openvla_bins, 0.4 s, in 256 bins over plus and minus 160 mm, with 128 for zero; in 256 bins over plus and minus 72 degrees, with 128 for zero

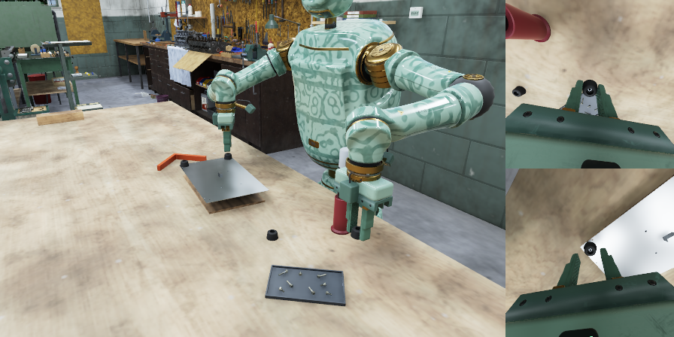R -85 -77 1287, 2 93 37, -3 37 -93, 38. L 215 125 766, 2 93 37, 49 32 -81, 26. Base. Camera 1251, -2 -93 -37

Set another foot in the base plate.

128 126 127 128 128 128 88 63 104 148 128 128 128 50 128 128 128
